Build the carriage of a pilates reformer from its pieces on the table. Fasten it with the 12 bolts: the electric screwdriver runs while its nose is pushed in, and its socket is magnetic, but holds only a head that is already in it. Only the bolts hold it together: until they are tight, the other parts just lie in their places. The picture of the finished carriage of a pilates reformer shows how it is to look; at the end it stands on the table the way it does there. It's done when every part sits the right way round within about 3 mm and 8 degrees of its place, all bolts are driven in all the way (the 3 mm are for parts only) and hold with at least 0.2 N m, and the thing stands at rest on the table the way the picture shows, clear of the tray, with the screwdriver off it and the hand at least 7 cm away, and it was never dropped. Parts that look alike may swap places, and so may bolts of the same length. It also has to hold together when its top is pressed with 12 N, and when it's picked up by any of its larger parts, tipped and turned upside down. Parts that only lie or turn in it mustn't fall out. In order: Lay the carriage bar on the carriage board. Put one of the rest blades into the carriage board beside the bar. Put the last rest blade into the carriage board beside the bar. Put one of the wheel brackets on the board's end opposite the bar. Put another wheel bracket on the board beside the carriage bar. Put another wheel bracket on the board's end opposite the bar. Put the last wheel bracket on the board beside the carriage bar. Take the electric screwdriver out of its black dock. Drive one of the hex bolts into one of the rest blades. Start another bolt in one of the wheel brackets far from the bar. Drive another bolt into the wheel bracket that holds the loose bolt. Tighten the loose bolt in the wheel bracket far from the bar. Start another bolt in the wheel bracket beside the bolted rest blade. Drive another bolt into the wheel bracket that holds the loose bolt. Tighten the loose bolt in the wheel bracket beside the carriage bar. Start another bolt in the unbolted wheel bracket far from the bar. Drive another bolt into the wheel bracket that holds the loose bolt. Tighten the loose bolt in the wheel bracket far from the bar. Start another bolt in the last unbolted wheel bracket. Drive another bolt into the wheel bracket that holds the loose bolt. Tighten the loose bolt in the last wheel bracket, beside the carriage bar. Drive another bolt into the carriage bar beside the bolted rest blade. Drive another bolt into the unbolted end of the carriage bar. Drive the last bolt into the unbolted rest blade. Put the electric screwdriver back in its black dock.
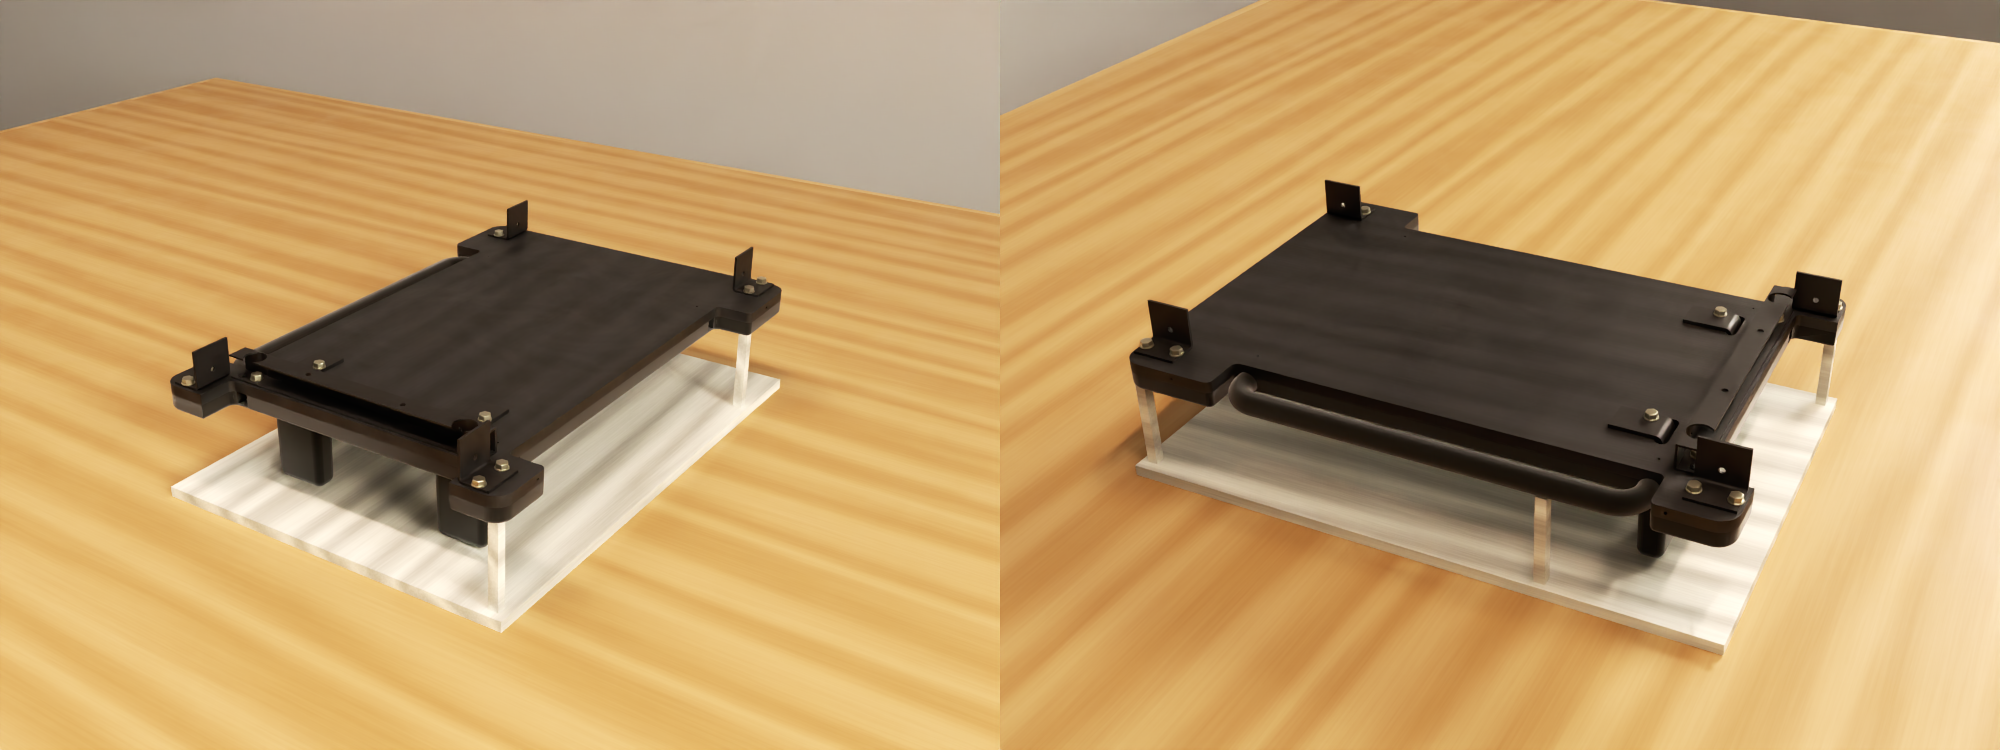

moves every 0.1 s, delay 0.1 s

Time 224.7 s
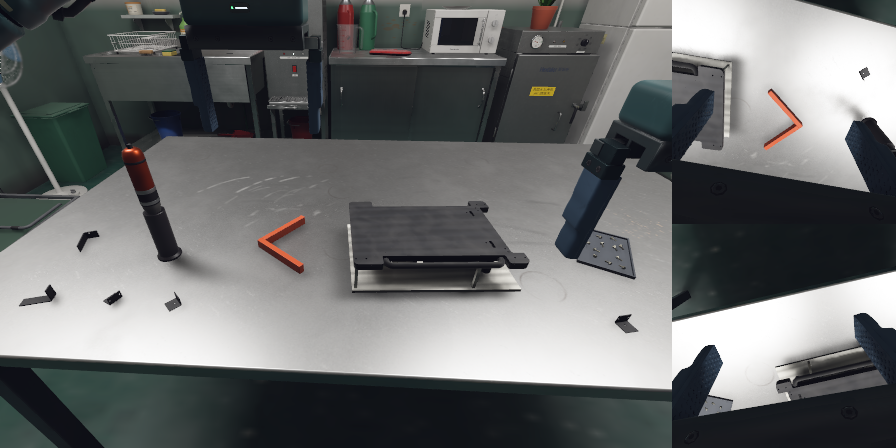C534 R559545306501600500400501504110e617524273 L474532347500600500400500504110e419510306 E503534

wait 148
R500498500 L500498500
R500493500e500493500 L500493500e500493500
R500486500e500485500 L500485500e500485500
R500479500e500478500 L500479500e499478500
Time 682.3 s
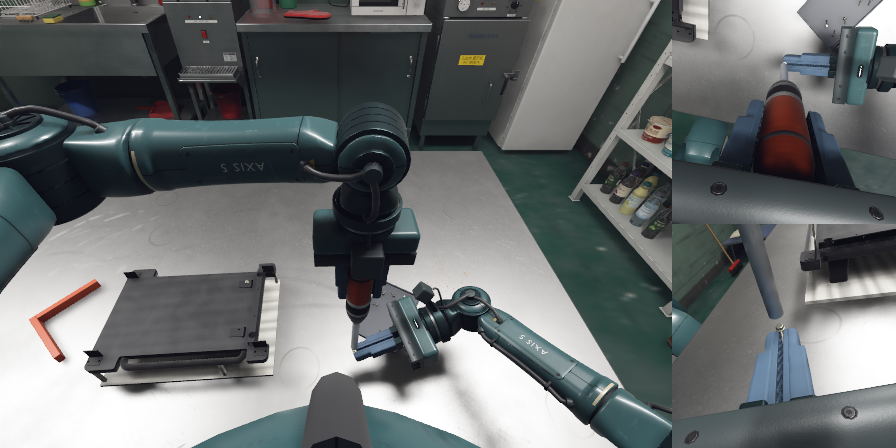C544 R502640315407525474473500596002e588604266 L502595314500600500600500504034e427544314 E500544

L500504500
L500502499
hold
hold
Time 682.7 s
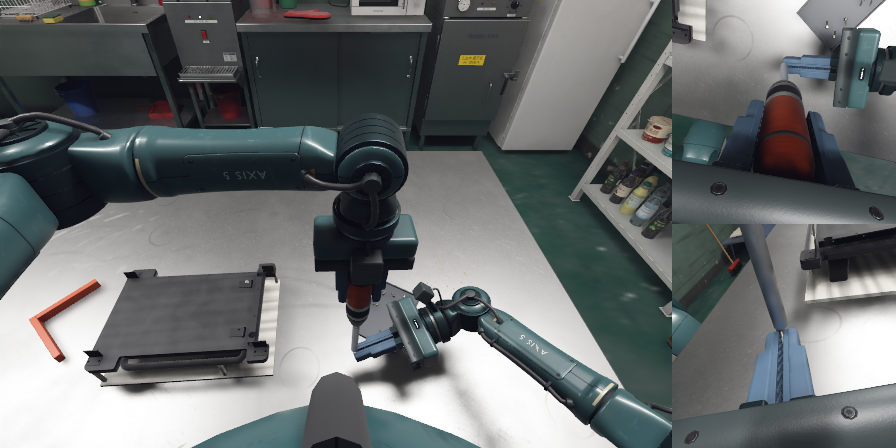C544 R502640315407526474473500596002e588604266 L502597314500600500600500504034e427545314 E500544

hold
R500498500
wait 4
L501501499
L501501498
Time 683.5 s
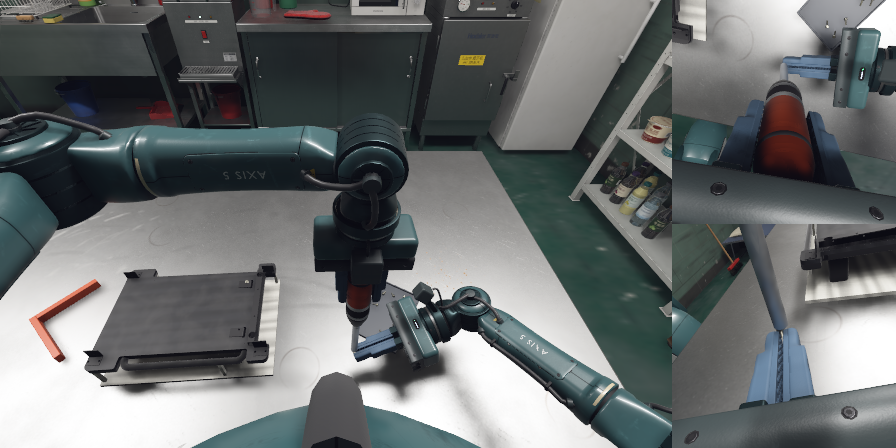C544 R502640315407526474473500596002e589604266 L502597314500600500600500504034e428545314 E500544

L501501498
L501501498
hold
hold
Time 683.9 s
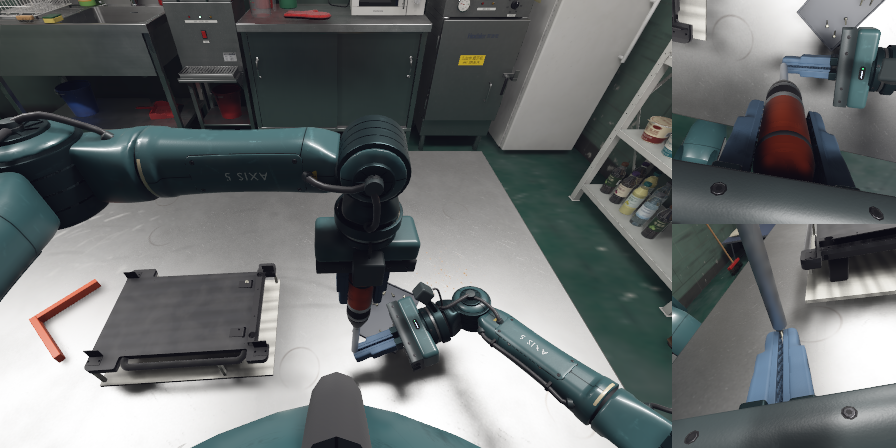C544 R502640315407526474473500596002e589604266 L503597314500600501600500504034e428545314 E500544

L500501500
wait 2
L499501500
hold
L500501500
hold
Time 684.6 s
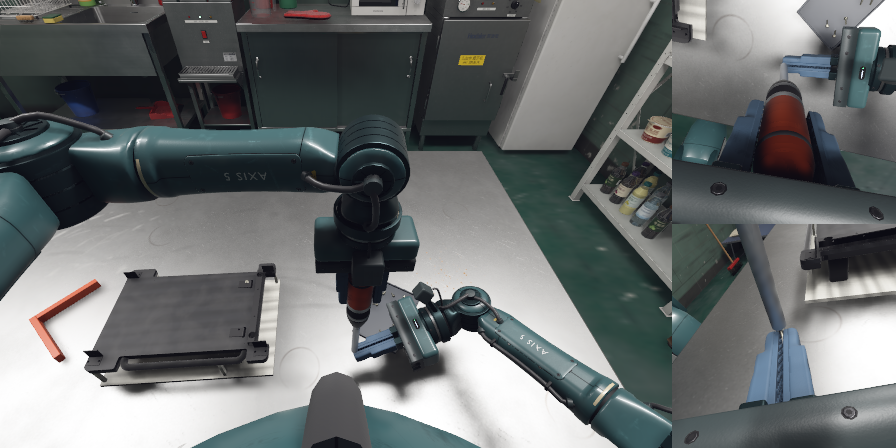C544 R502640315407526474473500596002e589604266 L503597314500600500600500504034e428545314 E500544

hold
hold
L500501500
L500502500
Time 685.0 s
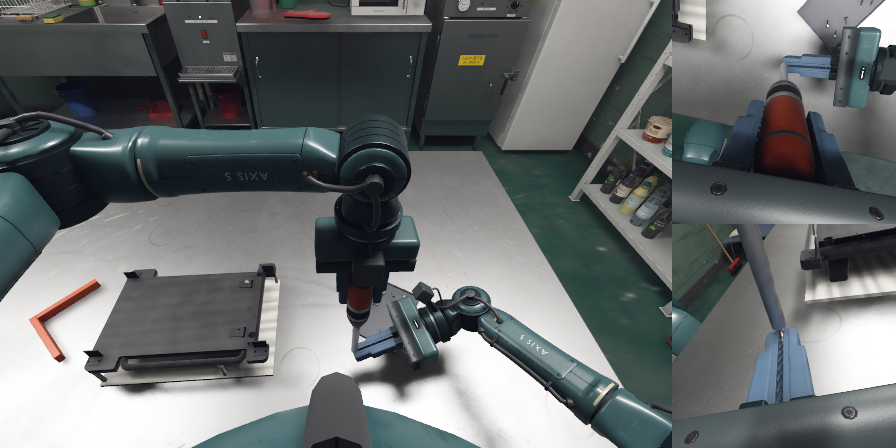C544 R502640315407526474473500596002e589604266 L503597314500600500600500504034e428545314 E500544

L500504500
L500505500
L500505500
R499498500499500503500 L500504500
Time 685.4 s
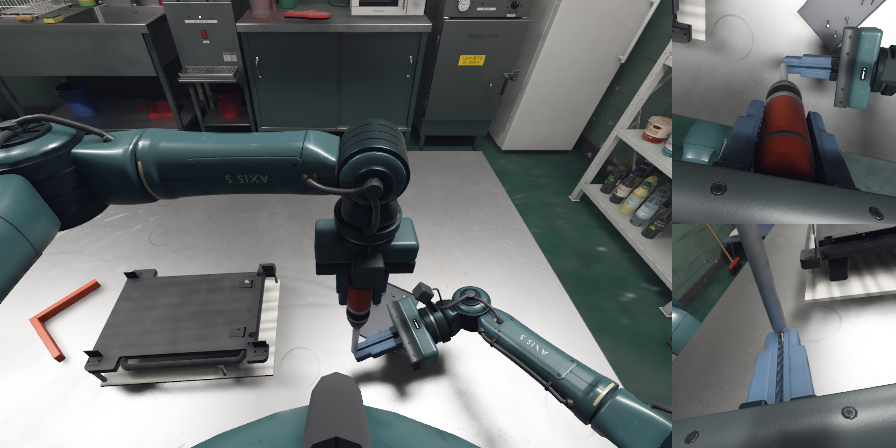C544 R502640315407526474473500596002e589603266 L503598314500600500600500504034e428546314 E500544

R499498500499500505500 L500504499
R499497500498500508500
R499496500497500511500
R498496500497500512500
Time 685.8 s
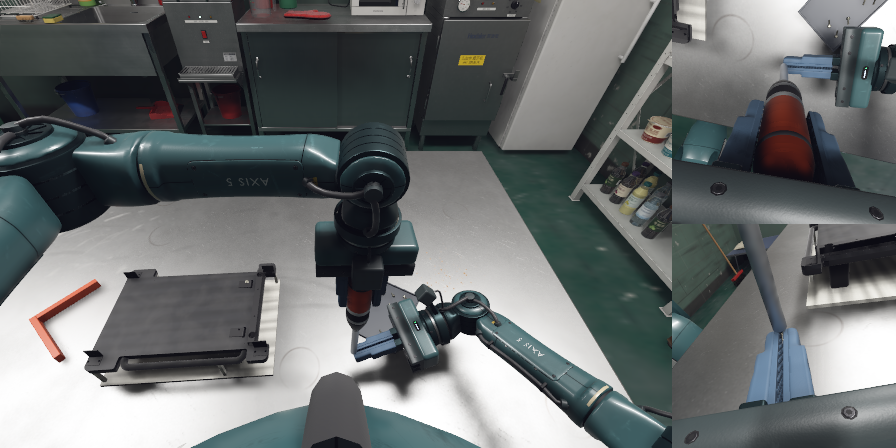C544 R502640315405518474473500596002e587605266 L503599314499600500600501504034e428546314 E500544

R498496499497500512500
R498496499497500511500
R499497499498500509500
L500502500
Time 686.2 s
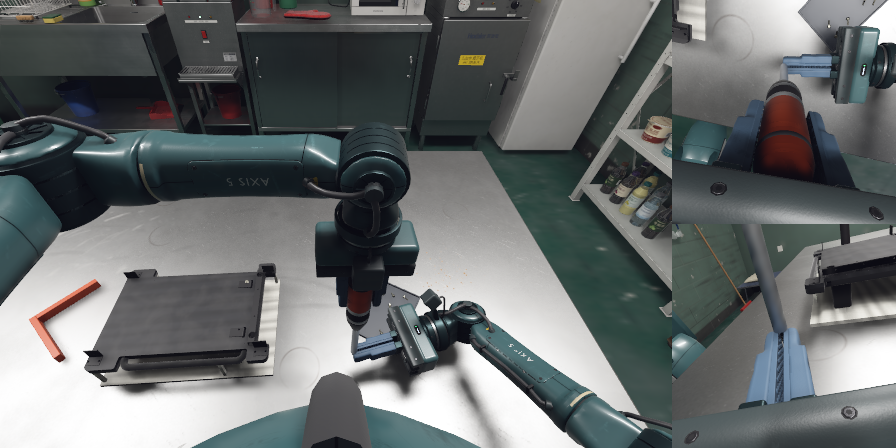C544 R501639315404501473473500596002e581608266 L503598314499600500600501504034e428546314 E500544

hold
hold
L500502500
L500499500
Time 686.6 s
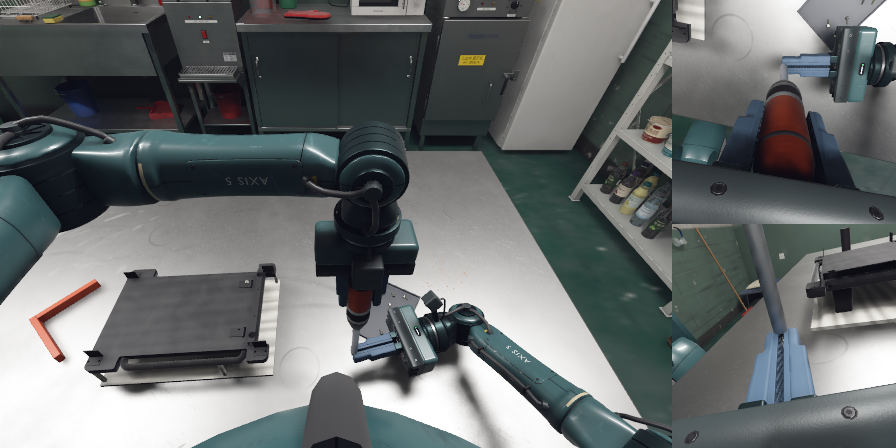C544 R501639315404500473473499596003e581608266 L503598314500600500600500504034e428546314 E500544

L500498501
R500498500 L500498501
L500498501
hold
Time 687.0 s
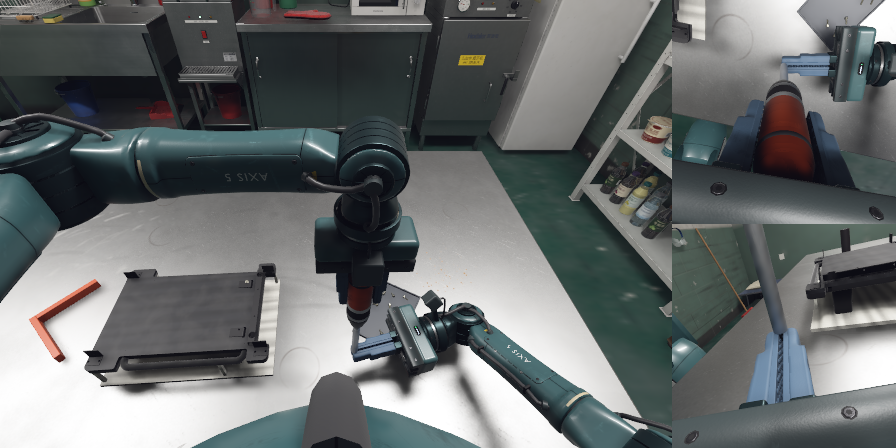C544 R501639315404500473473499596002e581608266 L503597314500600500600500504034e428546314 E500544

hold
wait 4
R500500500500500501510
R500500500500500500500
hold
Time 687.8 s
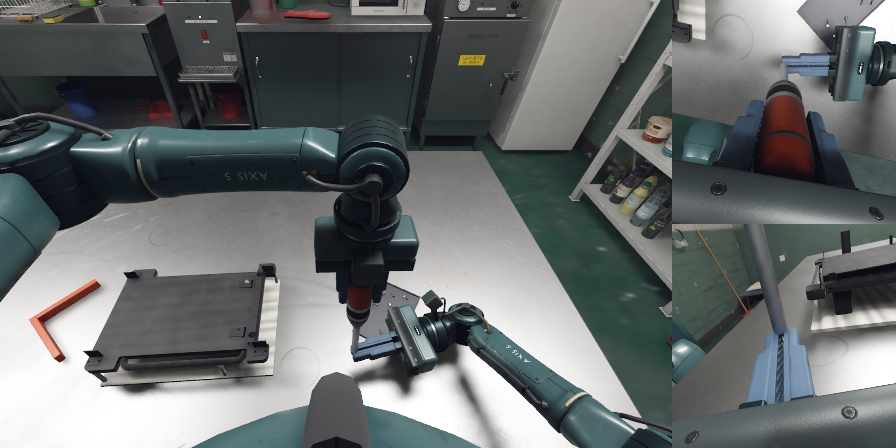C544 R501639315404499473473499596011e580608266 L503597315500600501600500504034e428545314 E500544

hold
hold
hold
hold
hold
